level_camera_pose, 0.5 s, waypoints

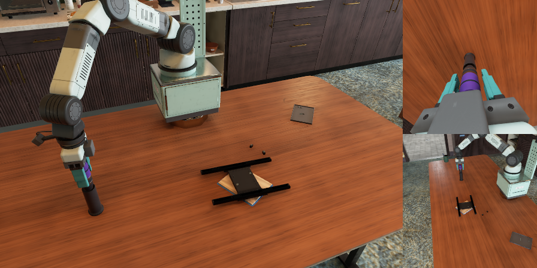R -341 590 600, 0 100 0, 18 0 -98, 54. Camera 1505, 0 59 80, 100 1 0
R415647400500600500518500402054

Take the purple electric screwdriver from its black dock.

R415650400500600500518500402014
